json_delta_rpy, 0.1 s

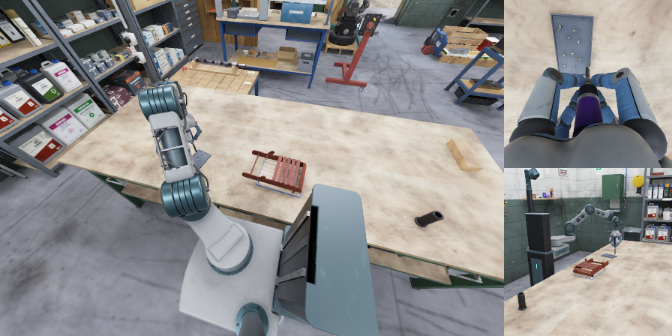R 458 -474 123, 1 1 -100, 58 -81 -1, 22, tips 0 -21 156, 21 0 156, 0 20 156, -20 0 155. Base. Head -75 54. Camera -41 92 778, 15 -57 -81, -97 -26 0

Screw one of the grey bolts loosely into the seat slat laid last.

{"arm": {"position": {"x": 0.1, "y": -0.4, "z": 1.1}, "grip": 0.04}}
